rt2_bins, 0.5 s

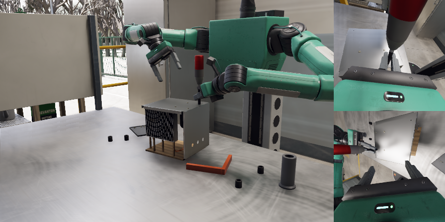R 508 -63 297, 1 58 -81, 37 -76 -54, 90. L 507 100 216, -13 -89 -43, -99 13 4, 10. Camera 1343 864 438, -64 -73 -24, -75 67 -3

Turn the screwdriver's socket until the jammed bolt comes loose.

0 128 128 128 128 128 128 46 129 129 128 128 128 196 255
